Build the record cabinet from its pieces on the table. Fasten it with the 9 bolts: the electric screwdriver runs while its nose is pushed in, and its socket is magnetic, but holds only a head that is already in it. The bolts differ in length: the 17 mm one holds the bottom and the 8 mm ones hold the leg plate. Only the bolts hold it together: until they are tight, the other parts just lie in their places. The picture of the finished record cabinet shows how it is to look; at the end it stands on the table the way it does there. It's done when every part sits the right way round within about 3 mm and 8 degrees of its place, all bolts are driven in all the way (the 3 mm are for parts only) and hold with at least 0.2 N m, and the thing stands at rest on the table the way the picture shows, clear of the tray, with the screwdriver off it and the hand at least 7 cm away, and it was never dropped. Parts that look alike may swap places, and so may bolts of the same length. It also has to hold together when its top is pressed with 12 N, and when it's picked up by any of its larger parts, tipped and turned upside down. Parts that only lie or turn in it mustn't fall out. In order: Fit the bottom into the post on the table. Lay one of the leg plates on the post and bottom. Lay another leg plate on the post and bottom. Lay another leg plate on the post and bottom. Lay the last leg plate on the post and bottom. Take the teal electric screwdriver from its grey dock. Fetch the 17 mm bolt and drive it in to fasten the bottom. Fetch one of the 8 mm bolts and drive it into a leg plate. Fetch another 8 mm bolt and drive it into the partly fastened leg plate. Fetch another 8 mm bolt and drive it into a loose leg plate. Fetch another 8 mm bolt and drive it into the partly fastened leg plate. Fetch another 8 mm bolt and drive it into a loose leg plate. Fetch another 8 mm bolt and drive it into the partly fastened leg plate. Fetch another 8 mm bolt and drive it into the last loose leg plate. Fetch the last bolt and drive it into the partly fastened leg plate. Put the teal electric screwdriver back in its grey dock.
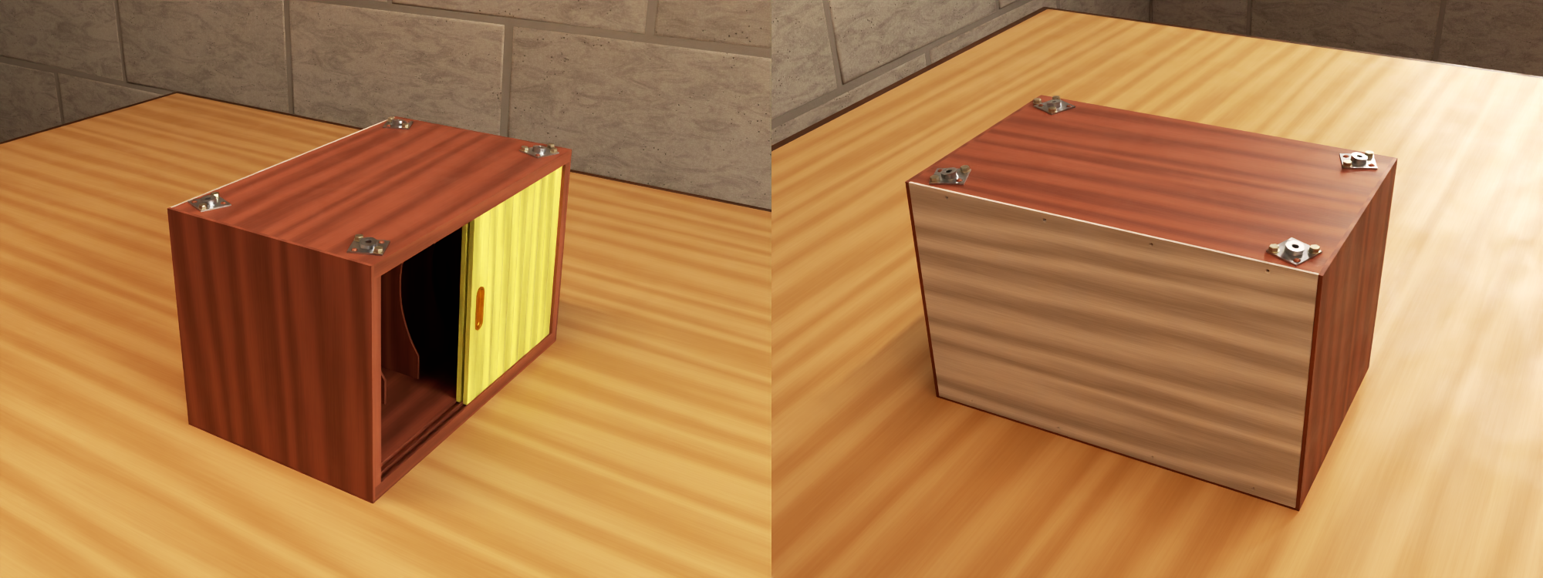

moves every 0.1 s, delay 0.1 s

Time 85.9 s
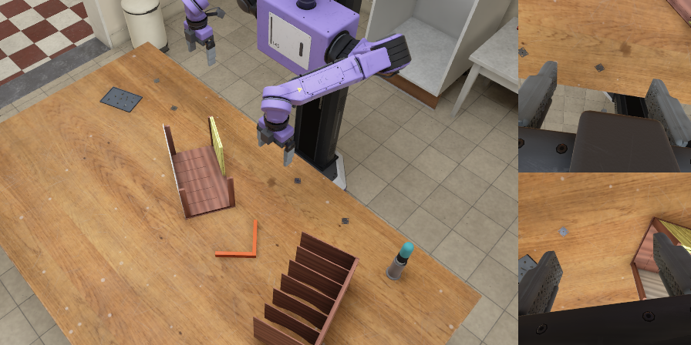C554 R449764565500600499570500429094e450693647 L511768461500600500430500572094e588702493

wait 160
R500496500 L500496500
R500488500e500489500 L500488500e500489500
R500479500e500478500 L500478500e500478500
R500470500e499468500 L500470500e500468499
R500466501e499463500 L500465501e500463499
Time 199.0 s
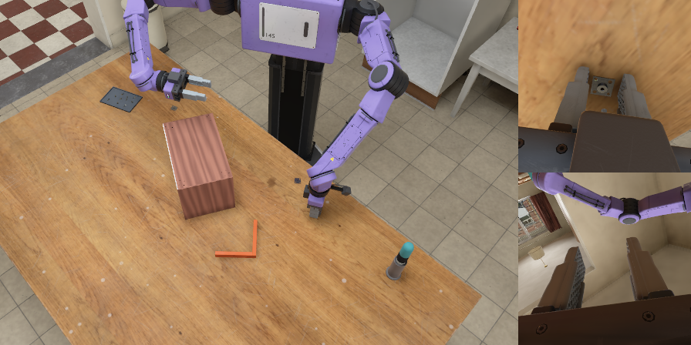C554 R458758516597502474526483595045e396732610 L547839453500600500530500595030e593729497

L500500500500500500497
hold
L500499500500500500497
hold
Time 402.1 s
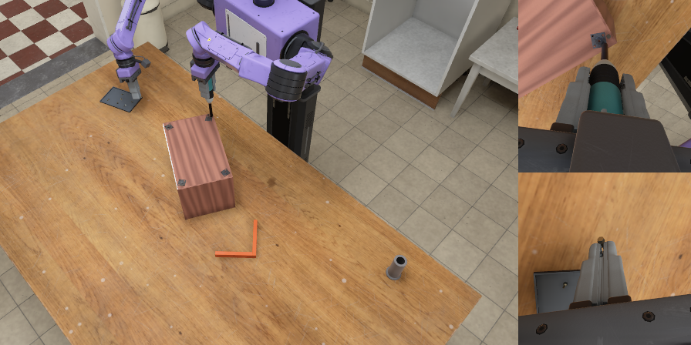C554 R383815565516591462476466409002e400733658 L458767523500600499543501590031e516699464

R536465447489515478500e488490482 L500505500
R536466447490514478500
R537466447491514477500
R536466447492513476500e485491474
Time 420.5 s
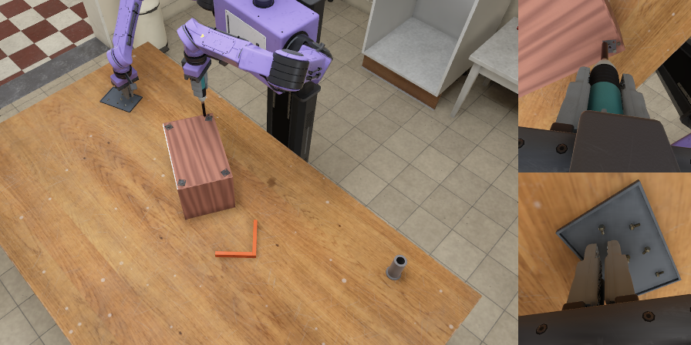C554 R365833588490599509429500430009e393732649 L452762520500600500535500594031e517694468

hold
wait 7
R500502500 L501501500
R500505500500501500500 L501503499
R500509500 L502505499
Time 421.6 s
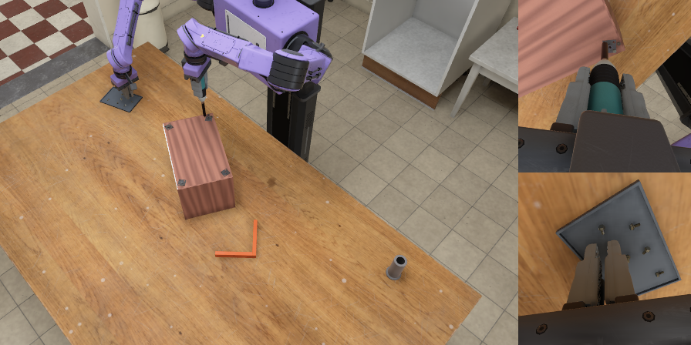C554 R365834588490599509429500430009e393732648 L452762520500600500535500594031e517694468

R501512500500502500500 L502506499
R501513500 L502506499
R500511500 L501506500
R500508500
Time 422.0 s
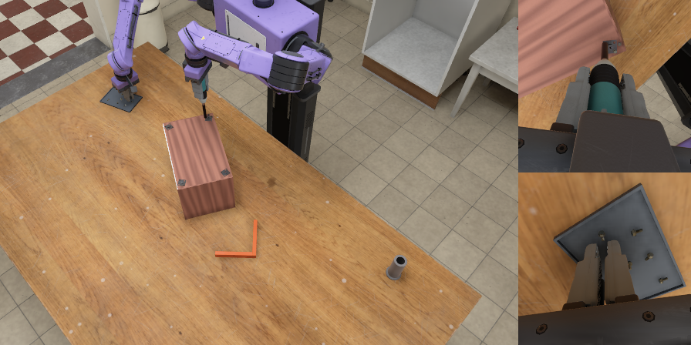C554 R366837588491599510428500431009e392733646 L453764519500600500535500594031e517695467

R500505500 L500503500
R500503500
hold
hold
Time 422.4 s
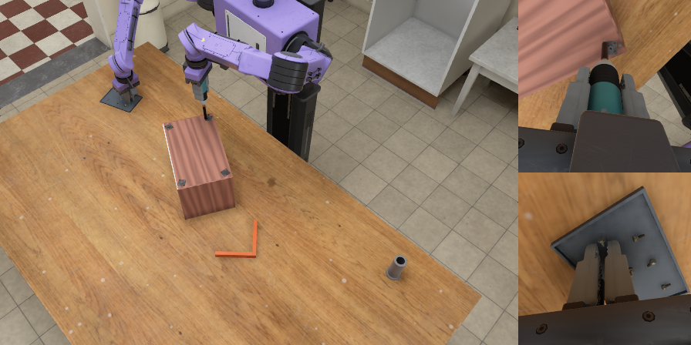C554 R365839588490599510428500431009e392733645 L453765519500600500535500594031e517695467

hold
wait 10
R500501500500500500491
hold
hold
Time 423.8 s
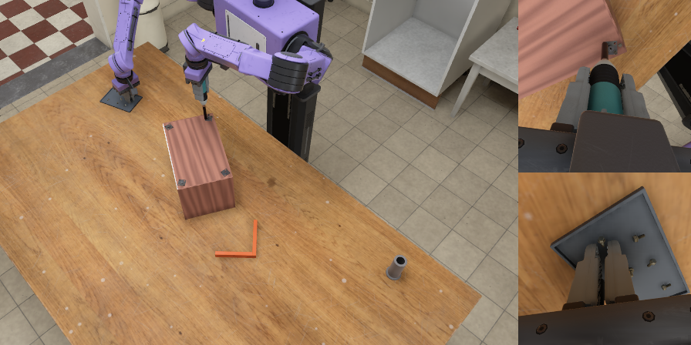C554 R365839588491599510428500431001e392733645 L453765519500600500535500594031e517695467

hold
hold
R500499500 L500500500
R500497500 L500502501
R503490496498500498500 L500504501
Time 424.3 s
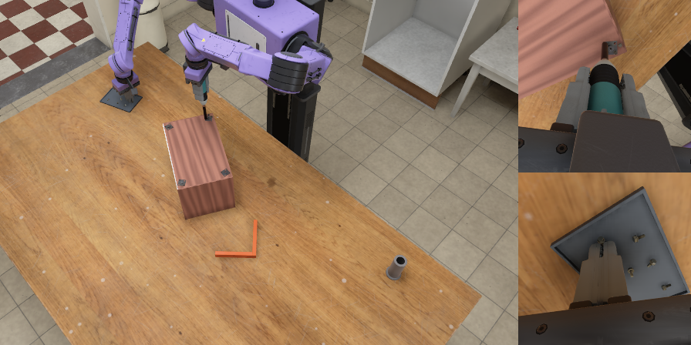C554 R365839588491599510428500431002e392733645 L453765519500600500535500594031e517695467

R507482491494501496500 L501506500
R514472481488501491500 L501506500
R522465470483502487500 L500507500
R529460459479502484500 L500506500
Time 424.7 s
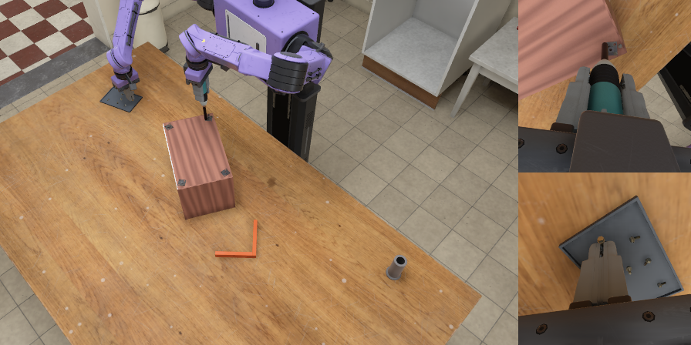C554 R368833584496600502427498432002e393732648 L453766519499600500535500594031e517695467

R533459452477503483500
R536459448478502482500
R538459446479502483500
R539459445480502484500
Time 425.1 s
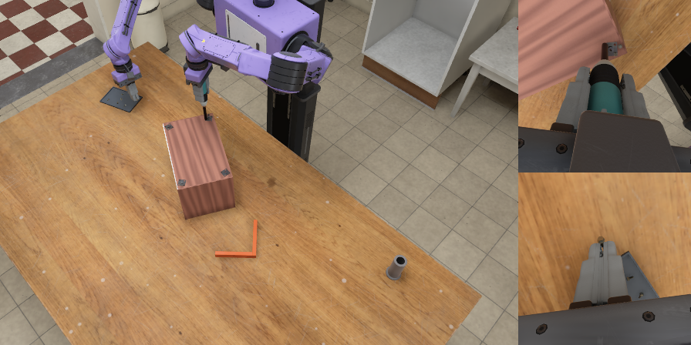C554 R381818567516595475424496435002e396732653 L453767520500600500535501594031e517695467

R539460444481502485500e496498493
R538462444482502485500
R538463444482501485500
R539464444482501485500 L500504500
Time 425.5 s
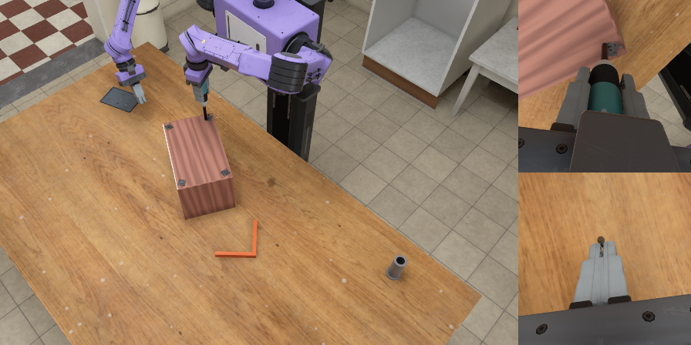C554 R392807552529586458422496437002e395731651 L453767520500600500535501594031e517696467

R539465444482502485500
R540465444482502484500e489500478
R540466444481502484500 L500505499
R540467444480501483500
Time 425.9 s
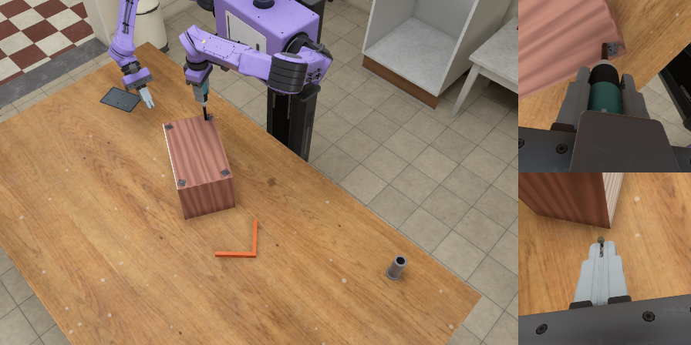C554 R406794532543568441421497439002e391729643 L453767520500600500535500594031e517695467

R540469444480501483500 L500505500
R537473447482501484500
R533478452485501486500e491519471
R526485462489501490500
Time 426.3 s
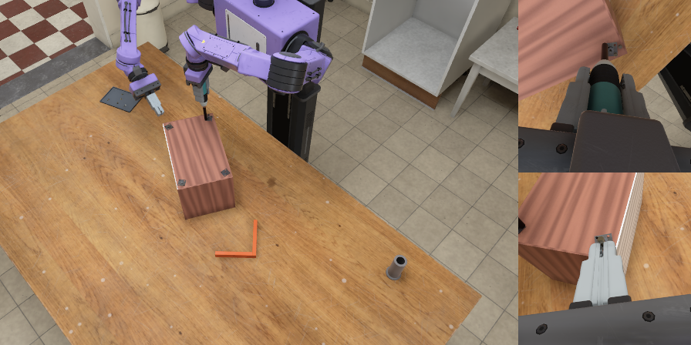C554 R417786516552549430420499440002e388731635 L453767520500600500535500594031e516695467

R518491473
R511495484 L500504500
hold
hold
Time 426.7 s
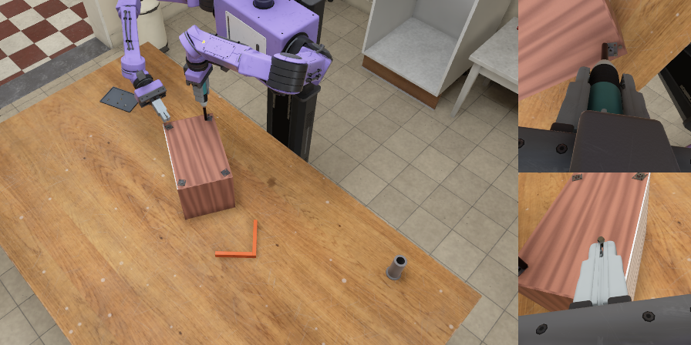C554 R423782508554540426420500441002e386735628 L453767520500600500535500594031e517696467

hold
hold
hold
hold
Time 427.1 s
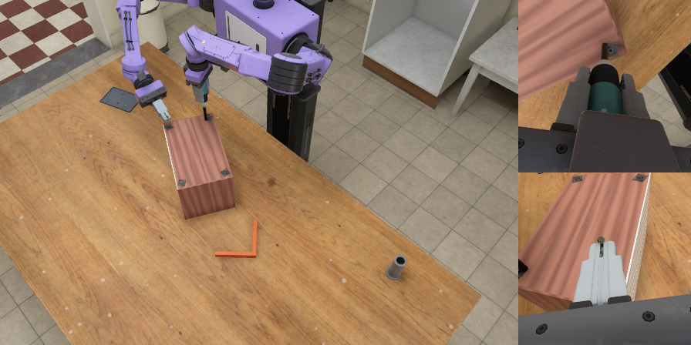C554 R423782507554540426420500441002e386735627 L453767520500600500535500594031e517696467

hold
hold
L500504500
hold
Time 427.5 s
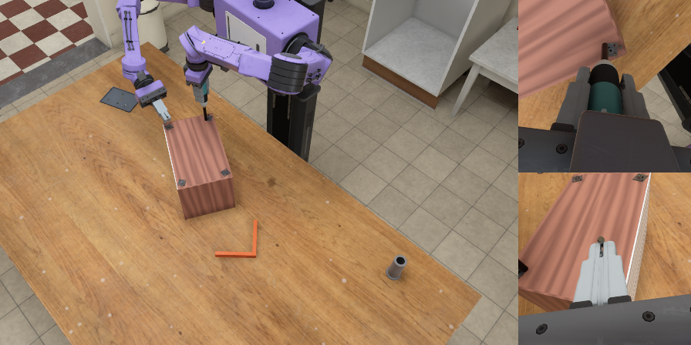C554 R424782507554540426420500441002e386735627 L453767519500600500535500594031e517696467

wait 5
L500502500
L500501500
L500498500
L500495500
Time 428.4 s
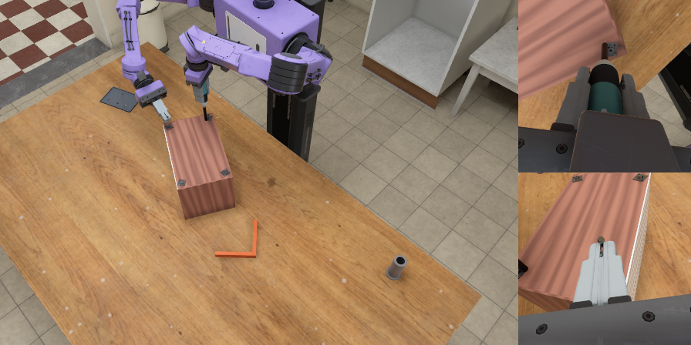C554 R423782507554540426420500441002e386735627 L453767520500600500535500594031e517696467

L500490500
L500486500500499500500
L498477499500495500500
L496473497500489500500
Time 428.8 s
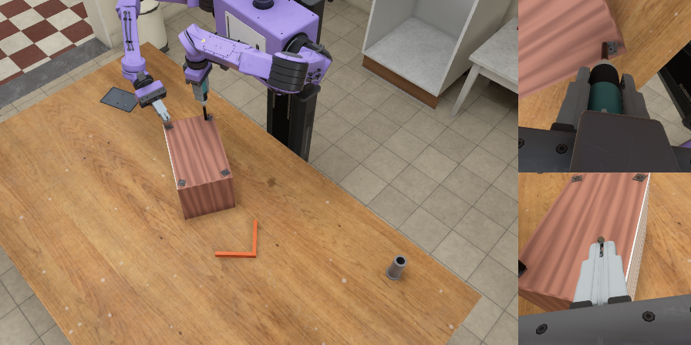C554 R423783507554540426420500441002e386735627 L453765519500600500535500594031e518695468

L489468491500477500500e505483511
L481465485500466500500
L470466478500455500500
L462468474499448500500e491479525
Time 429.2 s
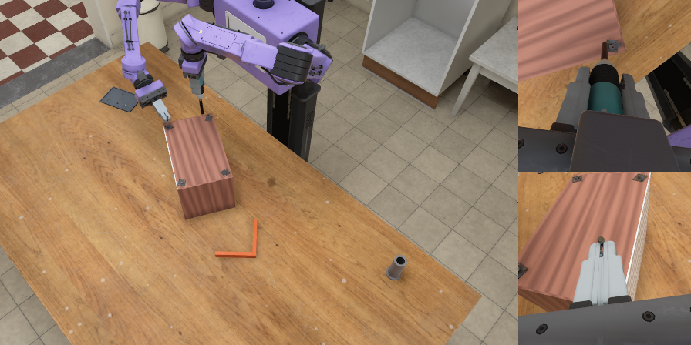C554 R423782507554540426420500441002e386735627 L449754516500600500508500600031e519687473

L456473473499445500500
L455479473499445501500
L458488478499449501500
L464496483500456501500e478495522
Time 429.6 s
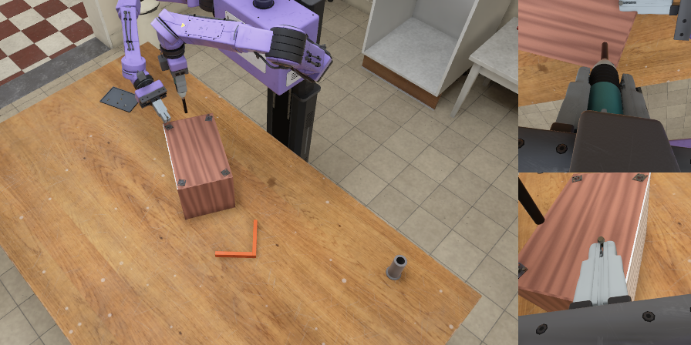C554 R423782507554540426420500441002e386735627 L437746508501600500456500590031e515683480

R501500500 L474501490500468501500
L484504495500480501500
L493503499499490501500
L498502501
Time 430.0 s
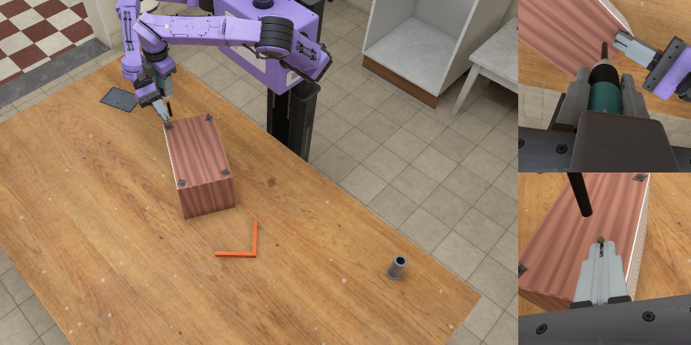C554 R423783507554540426420500441002e386735627 L427746504500600500423500564031e509682486

hold
L500500501500500500500
hold
hold
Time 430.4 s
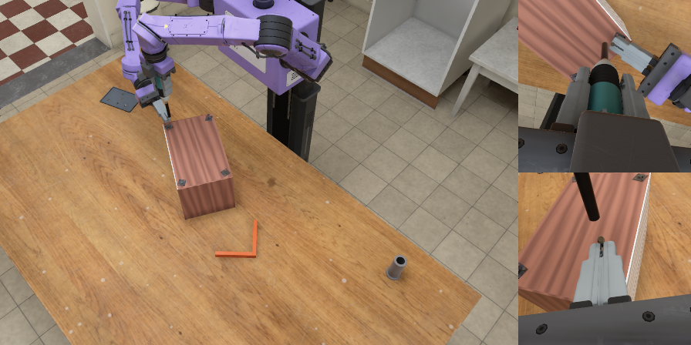C554 R424783507554540426420500441002e386735627 L426746504499600499421500561031e508681487

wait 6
L501499500
hold
L498501503
L495503505
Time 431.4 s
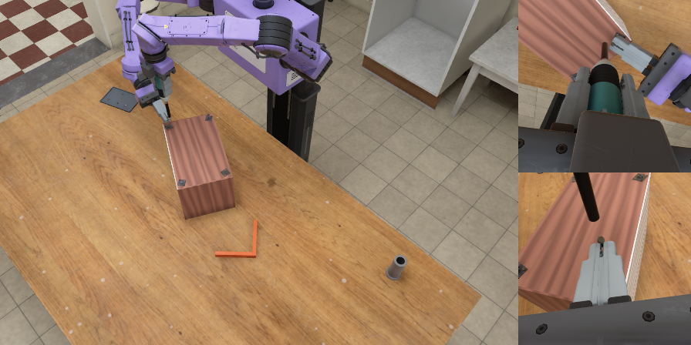C554 R423783507554540426420500441002e386735627 L426746504500600500421500562031e508681487

L493506507
L493507507
L495506505
L498505503
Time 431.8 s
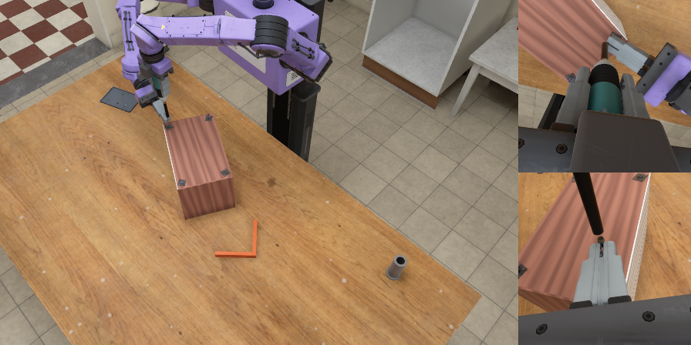C554 R423783507554540426420500441002e386735627 L424749506500600500421500562031e506682488

hold
hold
hold
hold
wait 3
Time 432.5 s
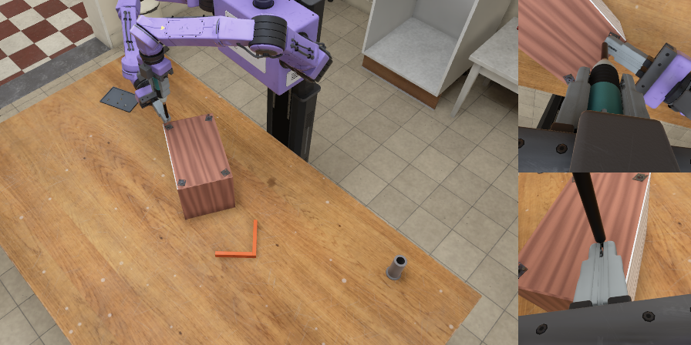C554 R423783507554540426420500441002e386735627 L423750507500600500421500562031e505682488

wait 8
L501500500500505500500
L501501500500518500500
L501501500500531500500
L499501500500540499500
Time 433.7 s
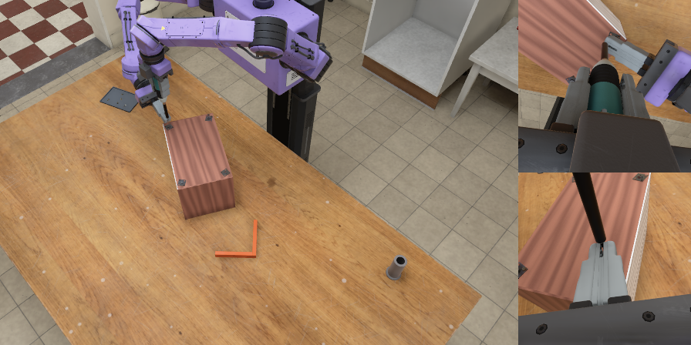C554 R423783507554540426420500441002e386735627 L424750507499600500432500573031e505684487

L500501500500543499500
L499501501500544499500
L500501501500544500500
L501500501500544500500
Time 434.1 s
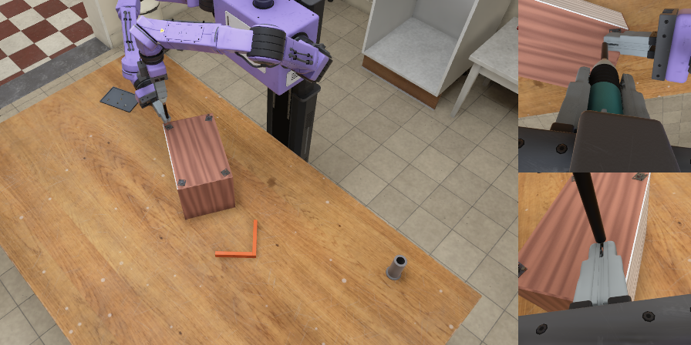C554 R423783507554540426419500441002e386735627 L423750507500600500468500595031e504686484

L501500499501544500500
L501500499501544500500
L501500500500539500500
L500500500500526500500
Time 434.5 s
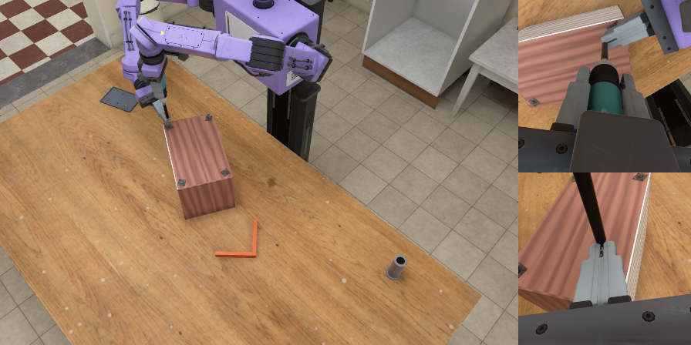C554 R423783507554540426419500441001e386735627 L424750507500600500518500598031e503691480

hold
hold
hold
L501500501499500500500
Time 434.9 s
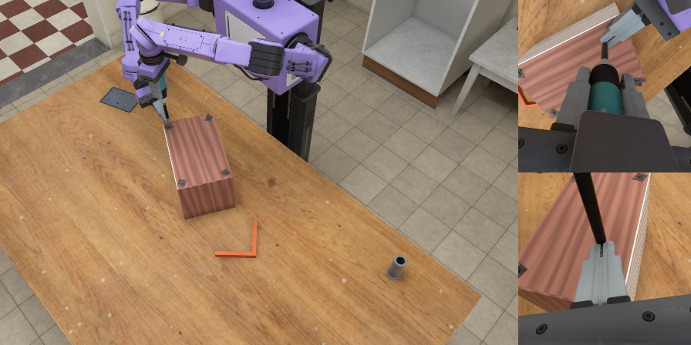C554 R423783507554540426419500441001e386735627 L424750507500600500534500594031e503693478

hold
hold
hold
hold
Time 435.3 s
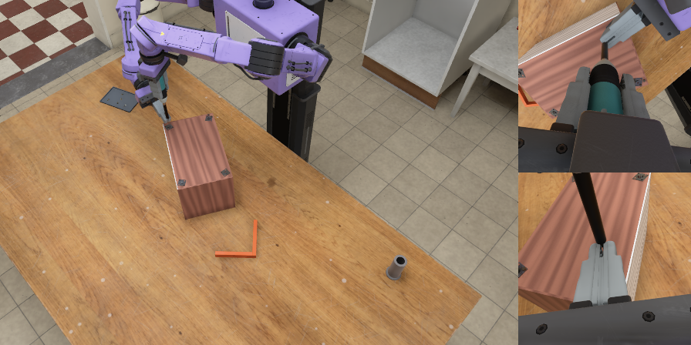C554 R424783507554540426420500441002e386735627 L424750507500600500534500594031e503693478

hold
hold
hold
L500499500
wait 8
R500500500500500500514
R500500500500500500508
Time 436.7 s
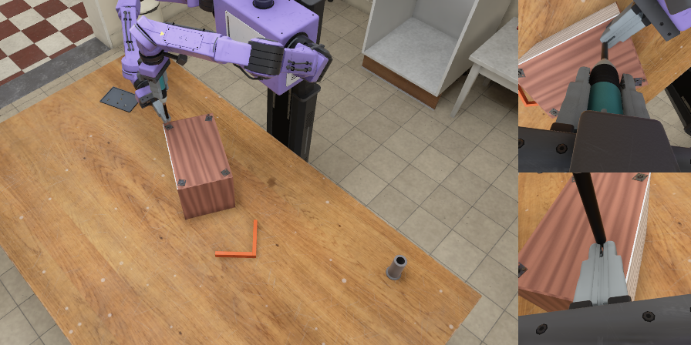C554 R423783507554540426420500441002e386735627 L424750507500600500534500594031e503693479

hold
hold
R500499501
R499498503 L500496500
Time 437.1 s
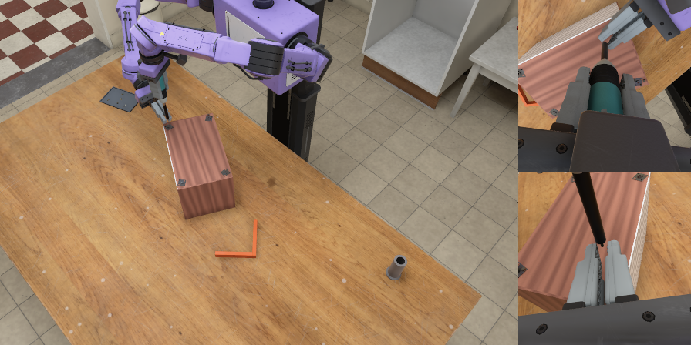C554 R423783507554540426420500441009e386735627 L424750507500600500534500594031e503693479

R496497507500500502500 L499494501500499500500
R491497512499499506500 L497492503500497500500
R484498519498497514500 L494498507500494500500
R476502526497493524500 L490510511500491500500
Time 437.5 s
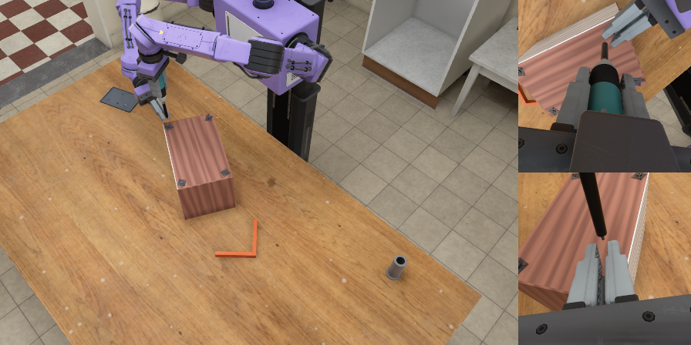C554 R421782510553543426420495440009e387733631 L423749507500600500531500595031e502692480

R469508533496490533500 L488522512500490500500
R461514538496486540500 L488532512500490500500
R456519542497484543500e512497533 L490532508500492500500e487511502
R453522544499483542500 L494525506
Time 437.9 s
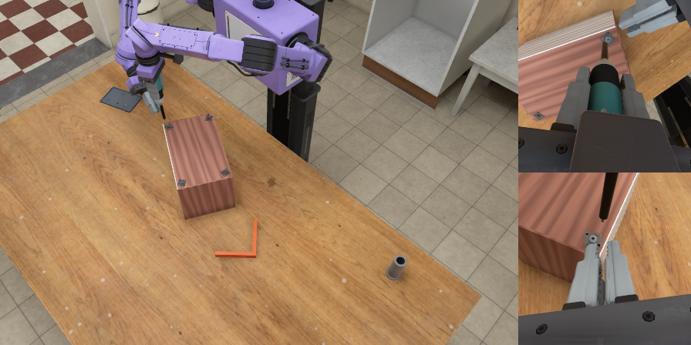C554 R411785520543556429434467433009e389730638 L419756511500600500522500598031e498693482

R452524545500483539500 L498515502500497501500
R451526545502483536500
R451527545503482534500
R451528545504482532500 L501500500
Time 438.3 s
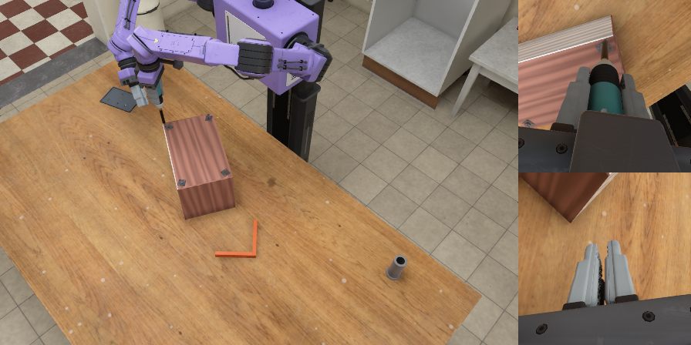C554 R396792535528571436468444424009e393731649 L418762512500600500518500598031e496695482

R452529546505481530500
R452529545506481529500
R452530545507480528500
R452530545508480528500
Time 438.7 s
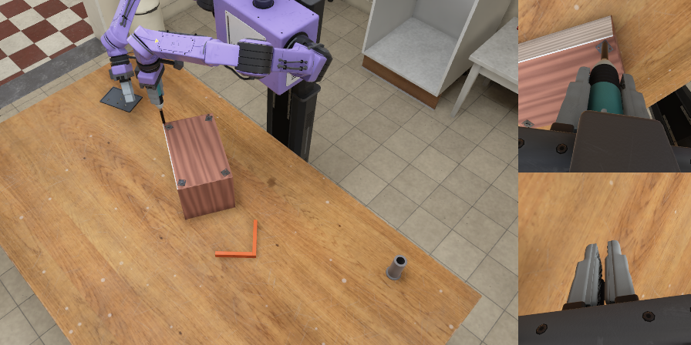C554 R380802549515581444504442418009e398734656 L418762512500600500518500598031e496695482

R452531545509479527500
R452532546511478527500
R453533545512477527500
R453533545514475527500
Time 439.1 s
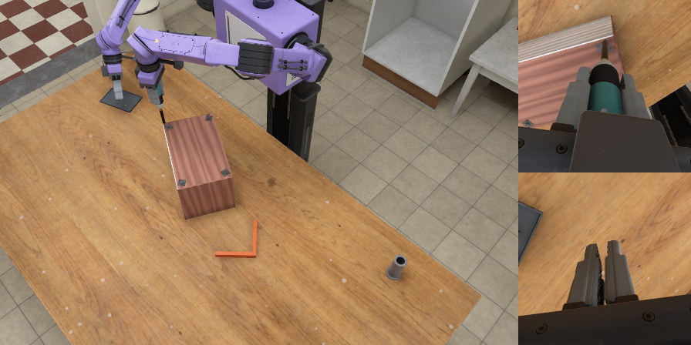C554 R362813565499589455544460420009e400736659 L418762512500600500518500598031e496695482

R454534544515475526500
R456534542516475525500
R461534538515478521500
R468533531512484516500e495505493
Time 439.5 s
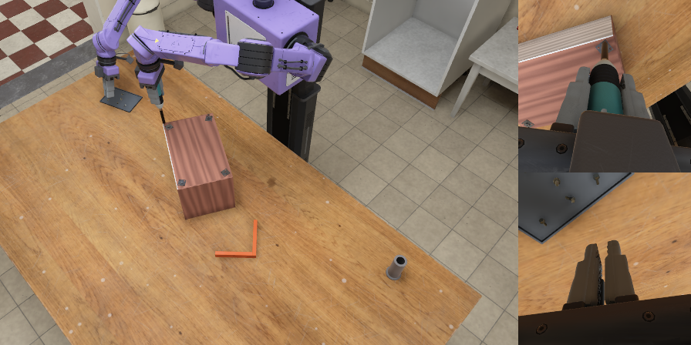C554 R349823577486593466570485430009e400736659 L418762512500600500518500598031e496695482

R476528523508490510500
R484521515504495505500
R491513508
hold
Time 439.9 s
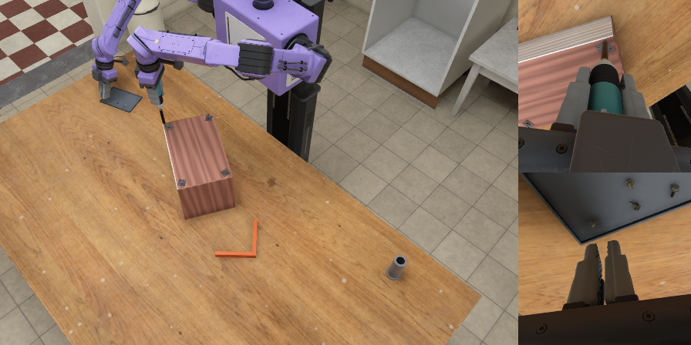C554 R341832585479594472579500438009e398738656 L418762512500600500518500598031e496696482

hold
hold
hold
hold
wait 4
